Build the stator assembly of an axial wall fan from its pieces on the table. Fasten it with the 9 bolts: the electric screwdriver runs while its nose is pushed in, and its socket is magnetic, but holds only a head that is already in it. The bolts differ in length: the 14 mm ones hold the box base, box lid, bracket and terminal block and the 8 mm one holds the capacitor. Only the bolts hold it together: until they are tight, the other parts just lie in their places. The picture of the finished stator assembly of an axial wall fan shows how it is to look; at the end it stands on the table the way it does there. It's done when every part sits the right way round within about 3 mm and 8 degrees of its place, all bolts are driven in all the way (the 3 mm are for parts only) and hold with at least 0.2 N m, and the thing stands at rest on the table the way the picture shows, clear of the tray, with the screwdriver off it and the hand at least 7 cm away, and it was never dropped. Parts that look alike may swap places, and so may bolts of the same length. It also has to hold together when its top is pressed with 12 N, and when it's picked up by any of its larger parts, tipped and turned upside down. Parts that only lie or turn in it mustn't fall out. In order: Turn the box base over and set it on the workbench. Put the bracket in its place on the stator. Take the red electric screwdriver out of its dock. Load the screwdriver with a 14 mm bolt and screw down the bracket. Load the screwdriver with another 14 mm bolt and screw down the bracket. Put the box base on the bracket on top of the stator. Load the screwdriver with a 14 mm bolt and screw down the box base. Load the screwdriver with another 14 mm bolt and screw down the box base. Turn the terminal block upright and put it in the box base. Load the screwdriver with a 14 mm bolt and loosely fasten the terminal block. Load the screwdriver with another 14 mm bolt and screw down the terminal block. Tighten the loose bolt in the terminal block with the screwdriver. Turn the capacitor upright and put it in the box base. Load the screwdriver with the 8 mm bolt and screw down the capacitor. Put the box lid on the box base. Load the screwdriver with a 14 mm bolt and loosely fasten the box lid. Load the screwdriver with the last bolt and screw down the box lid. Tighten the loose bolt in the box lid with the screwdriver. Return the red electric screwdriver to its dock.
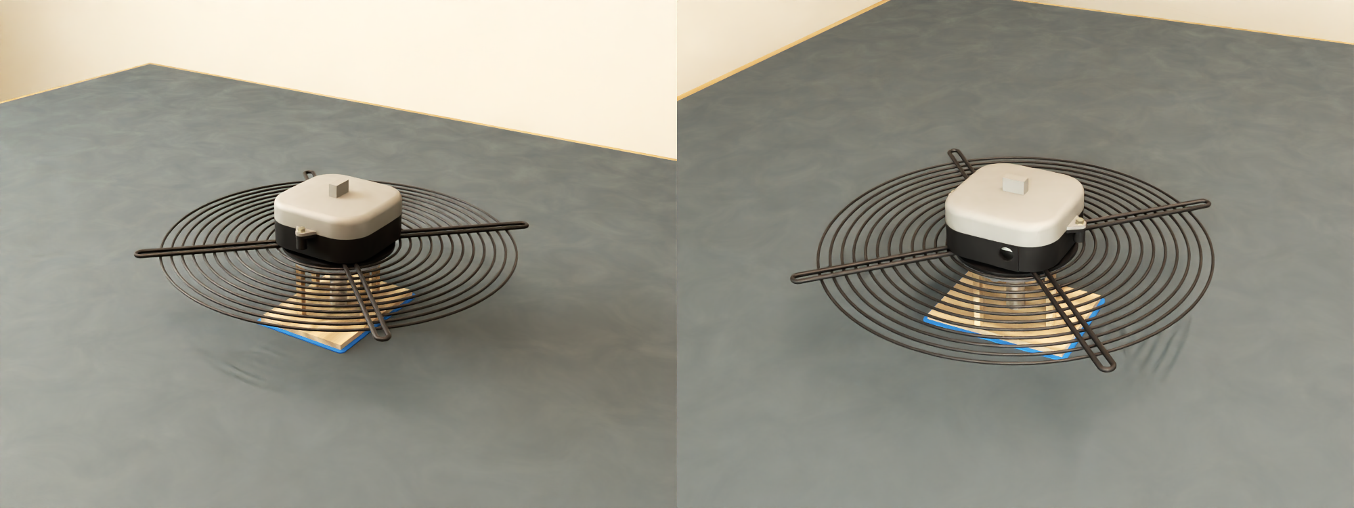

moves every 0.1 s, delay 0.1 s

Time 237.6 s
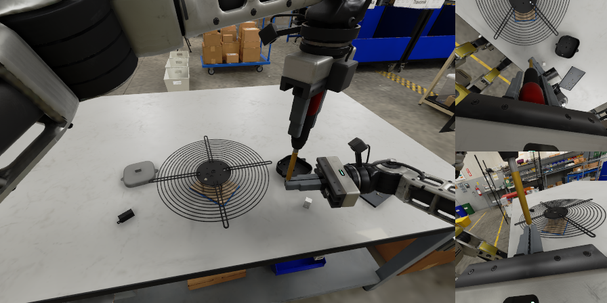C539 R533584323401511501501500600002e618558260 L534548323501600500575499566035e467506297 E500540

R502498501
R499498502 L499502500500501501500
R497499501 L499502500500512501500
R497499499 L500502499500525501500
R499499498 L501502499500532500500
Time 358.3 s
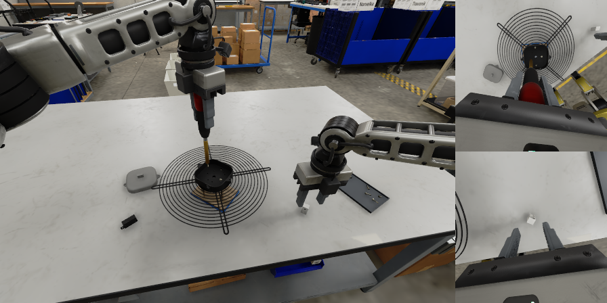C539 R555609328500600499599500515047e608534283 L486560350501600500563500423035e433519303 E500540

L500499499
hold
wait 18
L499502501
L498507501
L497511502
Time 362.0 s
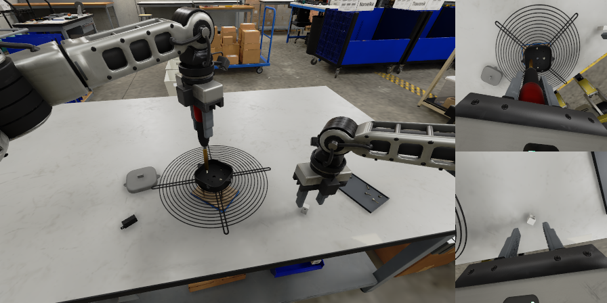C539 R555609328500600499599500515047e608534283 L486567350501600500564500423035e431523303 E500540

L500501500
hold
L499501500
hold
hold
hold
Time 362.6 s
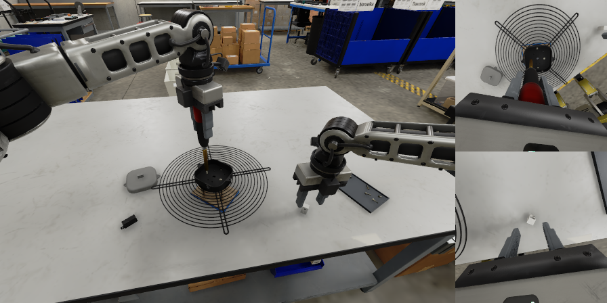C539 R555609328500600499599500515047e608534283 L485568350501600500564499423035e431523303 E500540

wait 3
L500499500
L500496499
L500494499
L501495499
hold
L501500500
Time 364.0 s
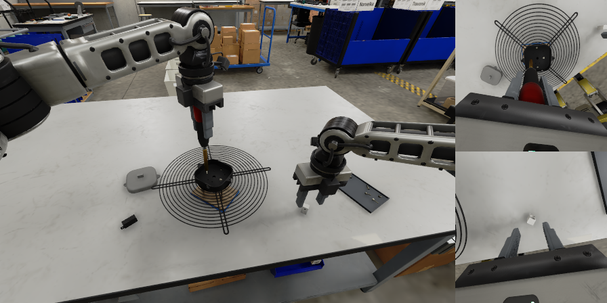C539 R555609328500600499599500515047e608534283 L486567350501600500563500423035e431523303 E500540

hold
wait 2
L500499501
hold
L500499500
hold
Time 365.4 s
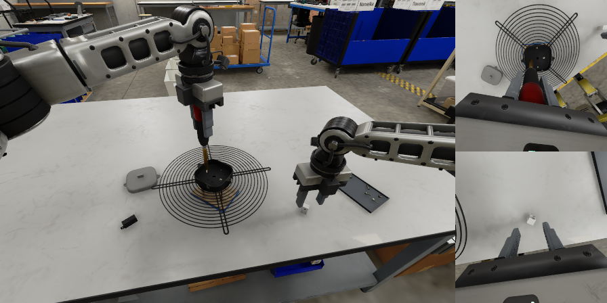C539 R555609328500600499599500515047e608534283 L485567350501600500564500423035e431522303 E500540

L500501500
L500501500
L500501500
L501501500
L500501500
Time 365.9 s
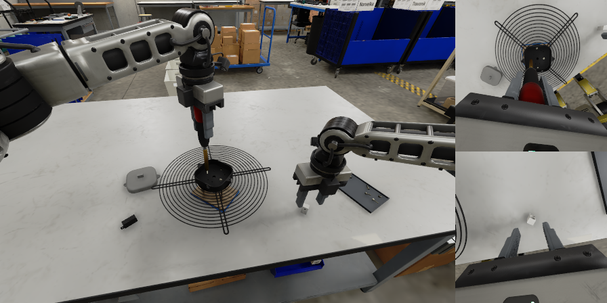C539 R555609328500600499599500515047e608534283 L486568350501600500564500423035e431523303 E500540

hold
L500500499
hold
hold
hold
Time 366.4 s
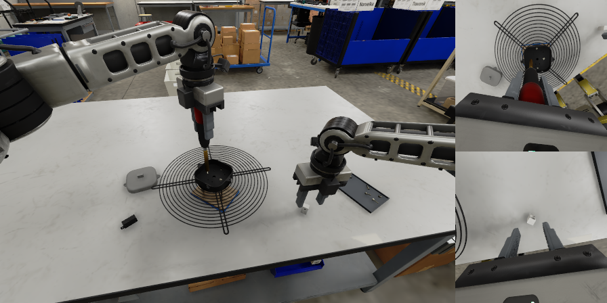C539 R555609328500600499599500515047e608534283 L486568350501600500563500423035e431523303 E500540

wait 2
L500501500
L500503500
L500505500
L500504500
L500503500
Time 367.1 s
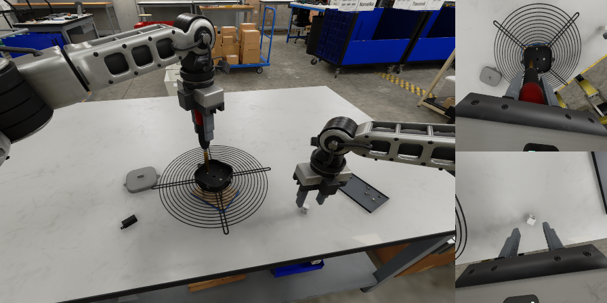C539 R555609328500600499599500515047e608534283 L486570350501600500563500423035e431524303 E500540

L500504500
hold
L500504500
L500504500
hold
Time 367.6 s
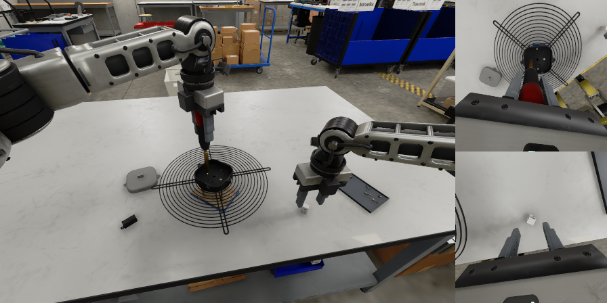C539 R555609328500600499599500515047e608534283 L486570350501600500564500423035e431524304 E500540

L500504500
hold
L500505500
L500504500
hold
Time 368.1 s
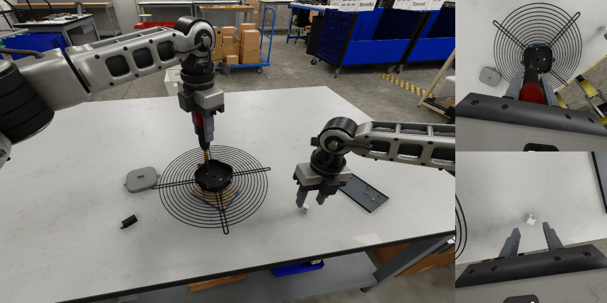C539 R555609328500600499599500515047e608534283 L486570350501600500564500423035e431524304 E500540

hold
R500500500 L500504500
hold
hold
L500504500
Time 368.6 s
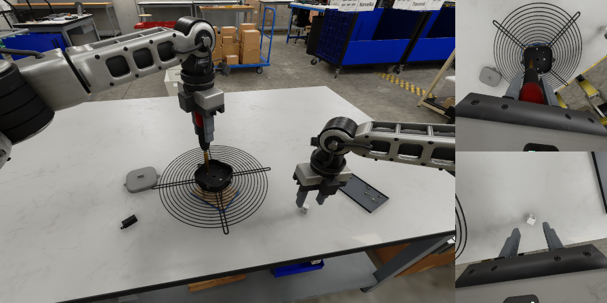C539 R555609328500600499599500515047e608534283 L486570350500600500564500423035e431524304 E500540

hold
L500505500
hold
hold
hold
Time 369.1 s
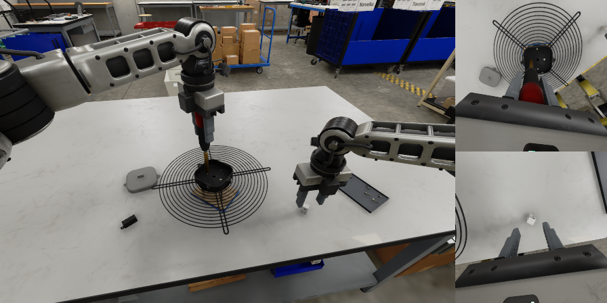C539 R555609328500600499599500515047e608534283 L486571350500600500564500423035e431525304 E500540

hold
hold
hold
hold
hold
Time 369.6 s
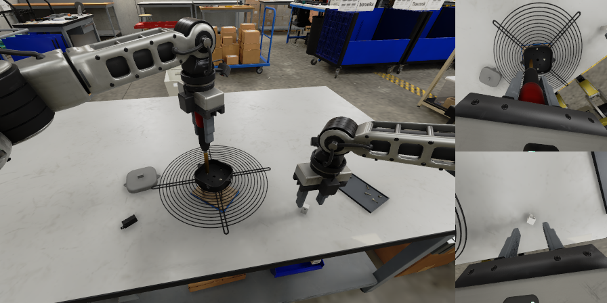C539 R555609328500600499599500515047e608534283 L486571350500600500564500423035e431525304 E500540

hold
L500504500
hold
hold
L500505500
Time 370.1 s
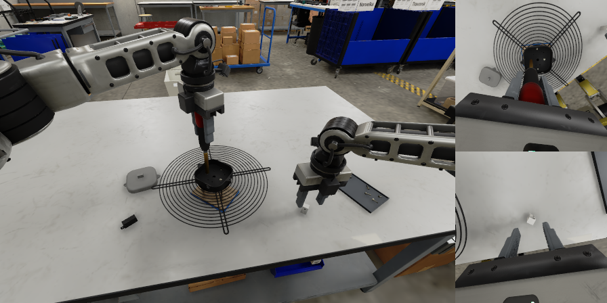C539 R555609328500600499599500515047e608534283 L486571350501600500564500423035e431525304 E500540

hold
L500504500
hold
hold
L500504500
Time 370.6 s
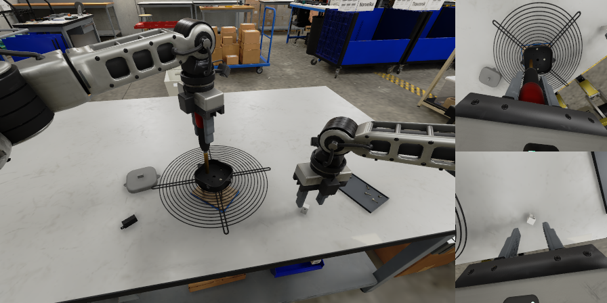C539 R555609328500600499599500515047e608534283 L486571350501600500564500423035e431525304 E500540

hold
hold
hold
L500504500
hold
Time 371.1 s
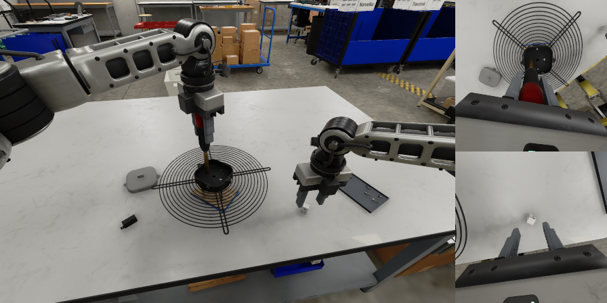C539 R555609328500600499599500515047e608534283 L486571350501600500564500423035e431525304 E500540

L500505500
L500504500
hold
L500504500
hold
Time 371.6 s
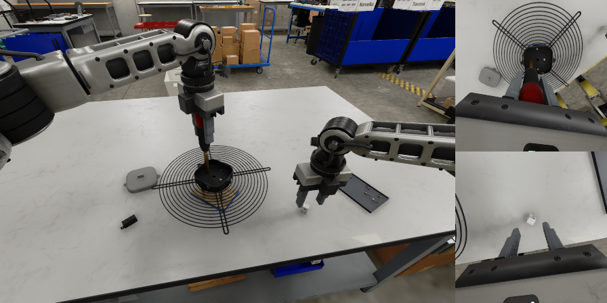C539 R555609328500600499599500515047e608534283 L486571350501600500564500423035e431525304 E500540

hold
hold
L500504500
hold
hold
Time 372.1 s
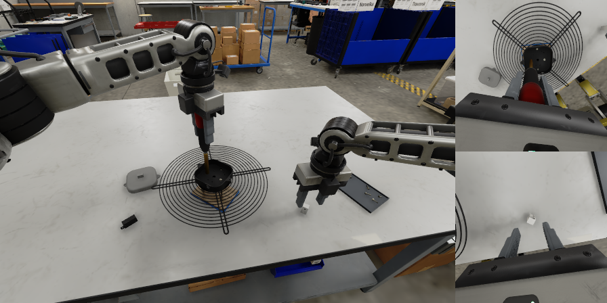C539 R555609328500600499599500515047e608534283 L486571350501600500564500423035e431525304 E500540

L500504500
hold
hold
L500505500
hold
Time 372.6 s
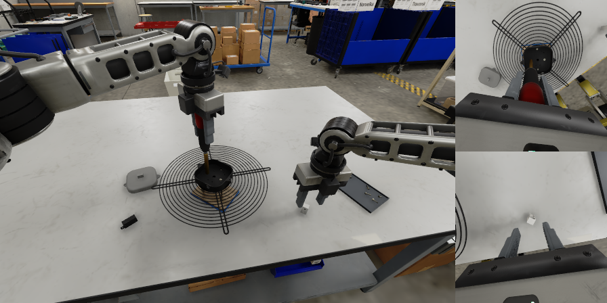C539 R555609328500600499599500515047e608534283 L486572350501600500563500423035e431525304 E500540

L500504500
hold
hold
hold
L500505500
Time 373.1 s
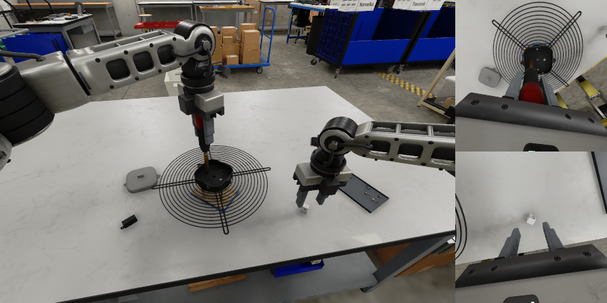C539 R555609328500600500599500515047e608534283 L486572350501600500564500423035e431525304 E500540

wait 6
Le500507500
Re500497501
hold
hold
R500500500
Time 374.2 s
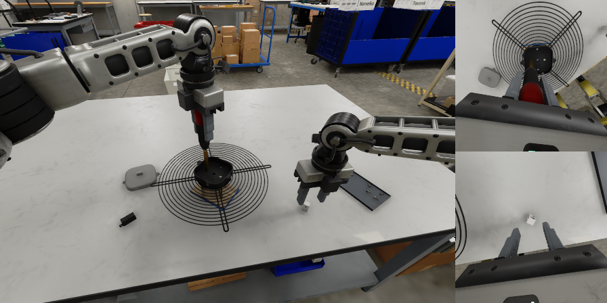C539 R555606328500600500599500515047e608531284 L486569350501600500564500423035e431524304 E500540

hold
hold
hold
hold
hold
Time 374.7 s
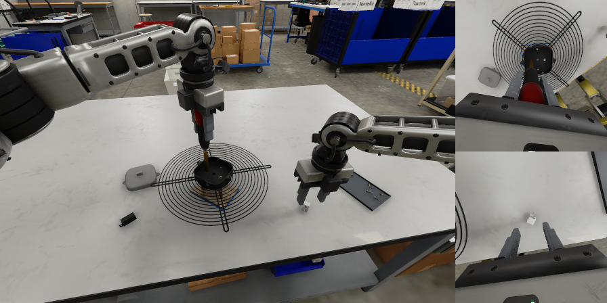C539 R555606328500600500599500515047e608531284 L486569350501600500564500423035e431525304 E500540

hold
hold
hold
hold
hold
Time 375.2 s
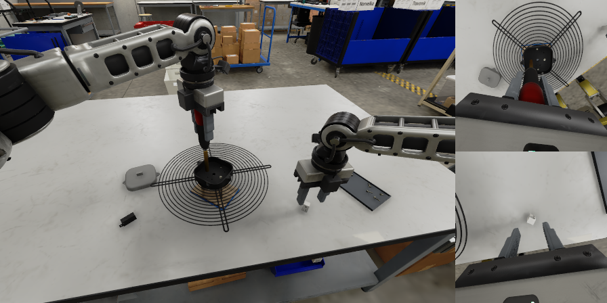C539 R555606328500600500599500515047e608531284 L486569350501600500564500423035e431525304 E500540

hold
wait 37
L500504500500499500500
L500502500500495500500
L500500500500492500500
L500499501500494500500
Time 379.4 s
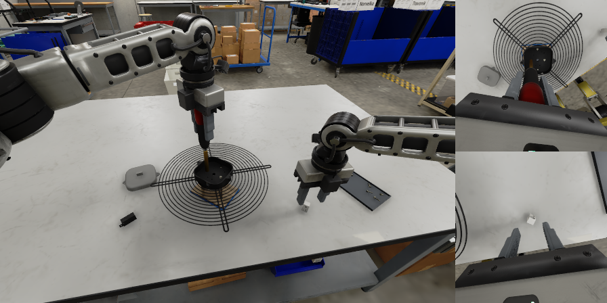C539 R555606328500600499599500515047e608531284 L486569350501600501567500426035e431524304 E500540

L500497501
L500491501
L499485501500500500500
L499488500
L500496500
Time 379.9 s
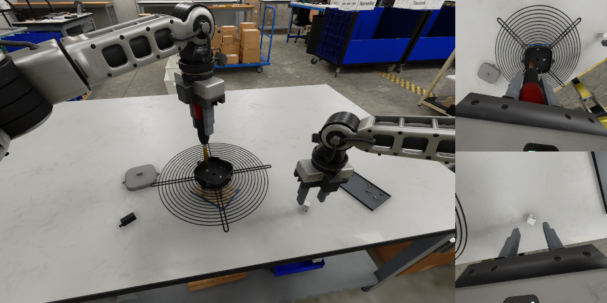C539 R555606328500600499599500515047e608531283 L486565350501600500570500428035e432523303 E500540

hold
L500499500
hold
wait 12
R500500500499502501503 L500494500
R501501501497505502500 L500485500
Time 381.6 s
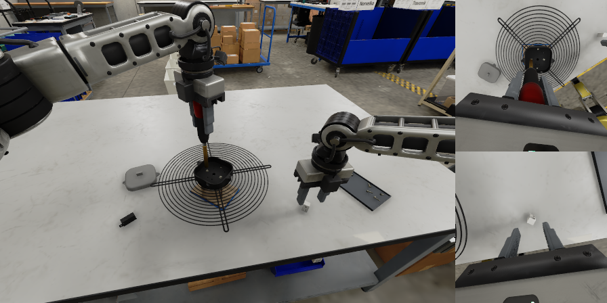C539 R555606328500600499599500515047e608531283 L486565350500600500570500428035e432522303 E500540

R502501503492509503492 L496477497
R503501506487516506500 L487474491
R503501509481522507488 L476478484500501500500e472488492
R503502510476526506500 L468487476500502500500e459489486
R503502510475526505496 L462496471500502500500
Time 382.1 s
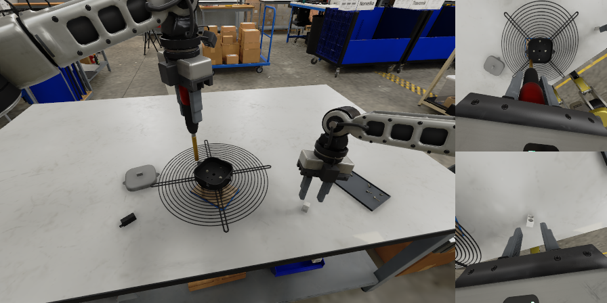C539 R556608331488597477598509485038e605534286 L478554345501600501569500428035e426518301 E500540

R504502509476524503500 L459499469499502500500
R504500508480519501500 L458498468499502500500
R502500505486512500500 L459498469499502500500
R501500502492506500500 L460498469499502500500
L460498469499502500500
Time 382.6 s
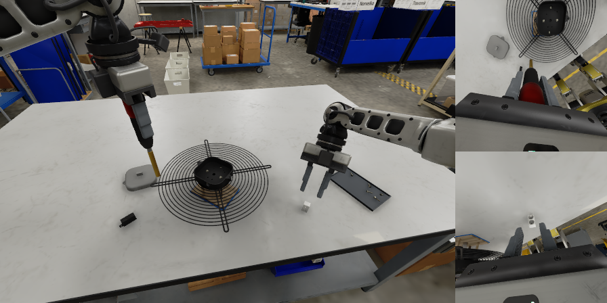C539 R558607335471582451587501450034e592541294 L457553329501600501566500425035e402517290 E500540

L460497469500502500500
L462497472500502500500
L468497477499502501500
L477497484e485500478
L487498491500501500500
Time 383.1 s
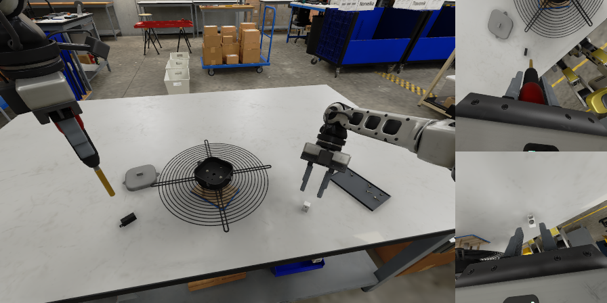C539 R558607335471582450586500450034e591541295 L437552315501600501564500423035e385520273 E500540

L495498496
hold
hold
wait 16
R500505499
R500513496
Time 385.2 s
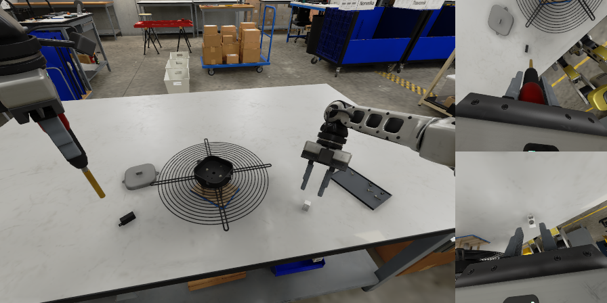C539 R558606335471582450586500450034e591541295 L435550313501600501563500422035e382519269 E500540

R499519493
R497520492500500499500
R496516493
R496511495
R498505497
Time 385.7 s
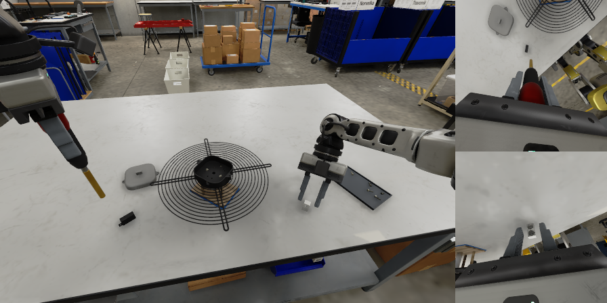C539 R556615331472582450586499450034e591545294 L435550313501600501563500422035e382519269 E500540

R499502498
hold
R500500500
R500500500499499500475
hold
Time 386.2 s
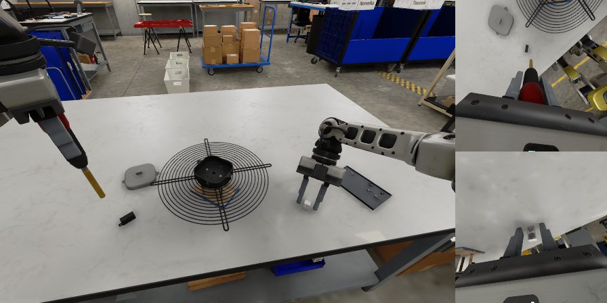C539 R556616331472582450586499450034e592545294 L435550313501600501563500422035e382519269 E500540

R500500500500500500500
hold
hold
R500500500500500500494
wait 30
R500495500
R500485500
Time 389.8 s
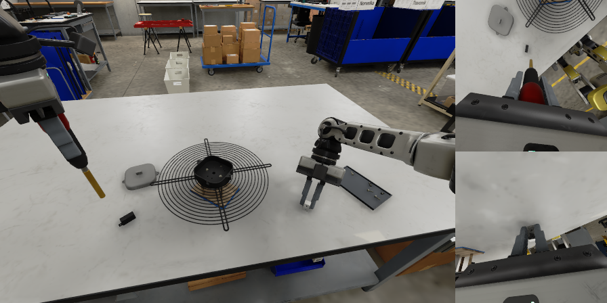C539 R556616331472582450587499450015e591545294 L435550313501600501563500422035e382519269 E500540

R500478501503498504500
R499481502509492511500
R499489501514487516500
R499495501518484520500
R499499500521482521500
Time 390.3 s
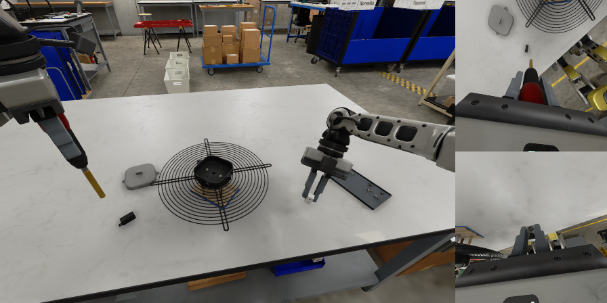C539 R555608331466583456590517461015e598542290 L435550313501600501563500422035e382519269 E500540

R499501500524482520500
R499501501525482519500
R500501501526482518500
R500501501527482516500
R500501502529482514500
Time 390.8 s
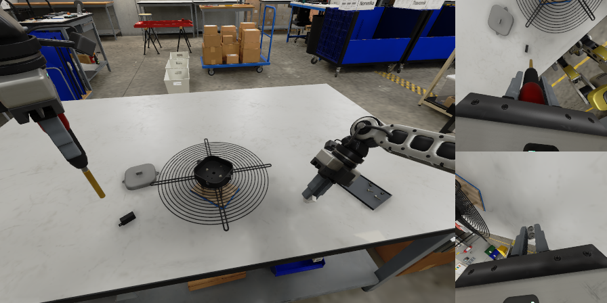C539 R555608331446581478582557509015e610545279 L435550313501600501563500422035e382519269 E500540

R500500502529483512500
R500500502530484511500
R499500502531484510500
R499500501532484508500
R499499501533485506500
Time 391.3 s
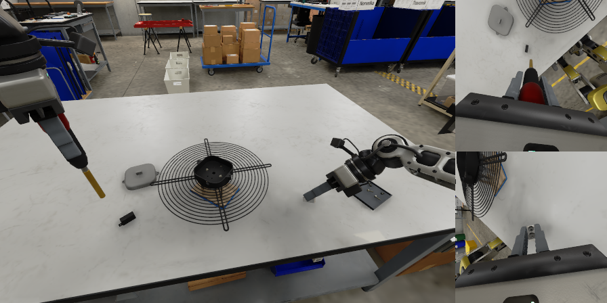C539 R555609333432573502557552563015e618548267 L435550313501600501563500422035e382519269 E500540

R500499502534487504500e509502481
R500501502532489503500
R500506502526491502500
R500511502519493501500
R501514501
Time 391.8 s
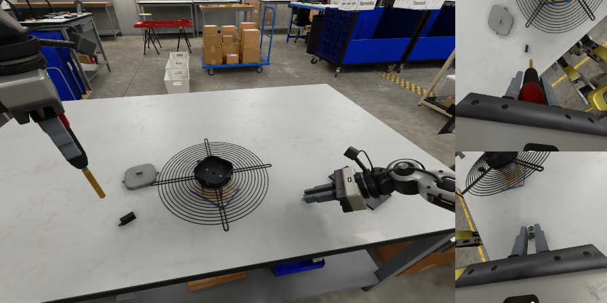C539 R554610333423560524536509593015e622551258 L435550313501600501563500422035e382519269 E500540

R500513499503499500500
hold
R500502500
hold
hold
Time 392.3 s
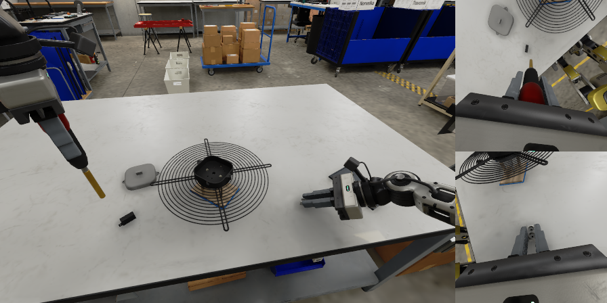C539 R554614334422557527533500594015e621555257 L435550313501600501563500422035e382519269 E500540

hold
R500501499
R500503499
R501506499
hold
R500503500499500499518
hold
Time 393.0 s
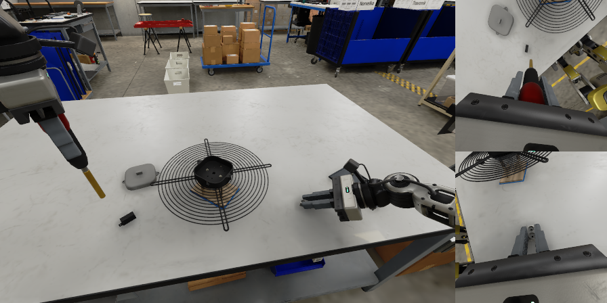C539 R554615334422557527533500594015e621555257 L435550313501600501563500422035e382519269 E500540

R500503500500500500500
hold
hold
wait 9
R501496499
R503489499
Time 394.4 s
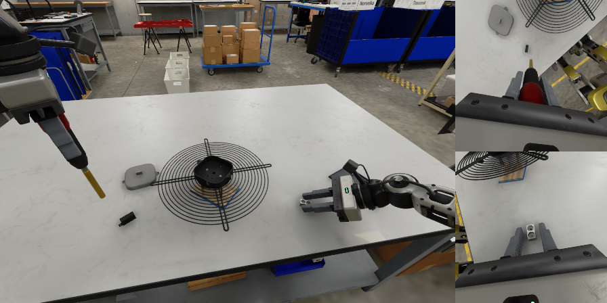C539 R554616333423557527533501594033e620555257 L435550313501600501563500422035e382519269 E500540

R505479500501500499500
R507471499502498497500
R508471499505494492503
R505480498510487483500
R500491499514480476500
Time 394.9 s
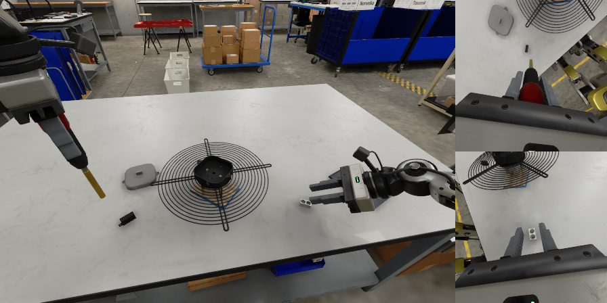C539 R557605333425561526529495595036e624549255 L435550313501600501563500422035e382519269 E500540

R498497500515474472500
R498500501514470471505
R498500501513468471500
R498500500510467472500
R498500500507465473500e484493529
